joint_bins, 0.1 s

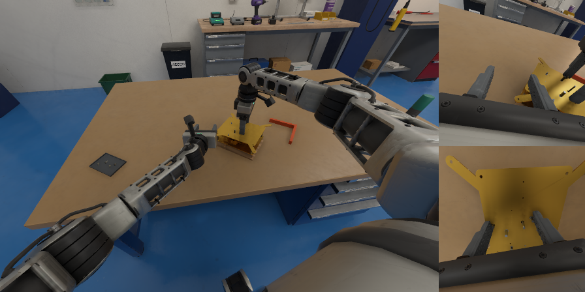R joints 72 40 -73 55 76 -88 147, 560 -353 88, -2 -1 -100, -72 69 1, 71. L joints 49 -11 -72 54 -27 -29 79, 597 -198 104, 82 -51 -26, -51 -86 7, 60. Torso joints 394. Base. Head -25 45. Camera 114 -34 509, 64 -30 -71, -42 -91 0

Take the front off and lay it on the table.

128 128 128 128 128 128 128 141 128 128 128 128 128 128 128 140 128 128 128 128 128 128
